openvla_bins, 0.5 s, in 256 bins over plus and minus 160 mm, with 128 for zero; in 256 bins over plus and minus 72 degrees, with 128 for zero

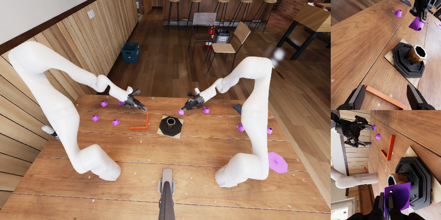R 133 -9 872, -85 53 5, 33 45 83, 4. L -164 -21 897, 72 45 53, 37 40 -84, 67. Camera 819, 0 -62 -79

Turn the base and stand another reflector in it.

117 161 144 129 126 122 0 54 155 125 107 80 123 199
